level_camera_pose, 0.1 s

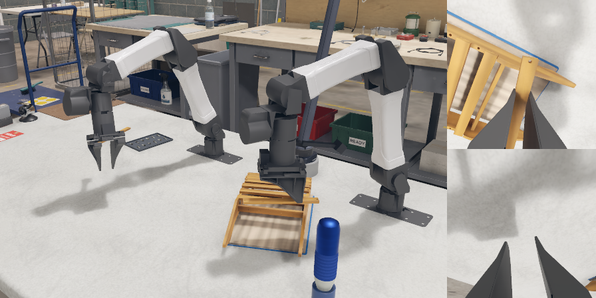R -333 534 1184, 10 94 -33, 90 6 44, 32. L 163 511 946, -2 100 -1, 3 -1 -100, 15. Camera 618, -1 38 92, 100 2 0
R417633546510594467590506544032 L541628487498600499503499400015

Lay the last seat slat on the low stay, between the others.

R410634554507594468593505536032 L537627497497600499489499401005
